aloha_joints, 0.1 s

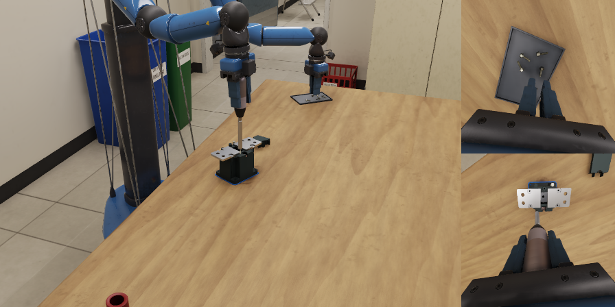R joints -10 48 59 1 -101 -3, 700 -103 256, 8 2 -100, -22 98 1, 35. L joints 46 18 72 0 -90 -147, 403 550 43, 1 1 -100, 98 -19 0, 13. Torso joints 736. Base. Camera 1642 -910 737, -69 56 -46, 64 77 -2
[0.799, 0.307, 1.260, 0.000, -1.566, -2.561, 0.14, -0.174, 0.836, 1.024, 0.014, -1.763, -0.045, 0.37, 0.736, 0.000, 0.000, 0.000]

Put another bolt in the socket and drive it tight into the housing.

[0.801, 0.308, 1.257, 0.001, -1.564, -2.563, 0.14, -0.174, 0.835, 1.030, 0.013, -1.767, -0.044, 0.28, 0.736, 0.000, 0.000, 0.000]
